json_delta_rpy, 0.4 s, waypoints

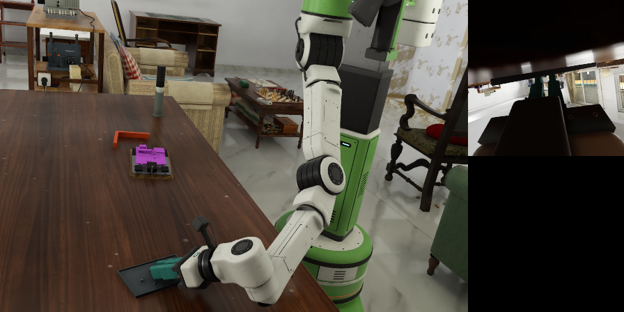R 891 -27 21, 14 -87 -47, 99 16 0, 12. Base. Camera 1533 517 629, -79 -49 -36, -56 82 13

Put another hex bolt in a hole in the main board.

{"arm": {"position": {"x": 0.0, "y": -0.5, "z": -0.6}, "rotation": {"roll": 0.1, "pitch": 0.0, "yaw": 0.0}, "grip": 0.00}}
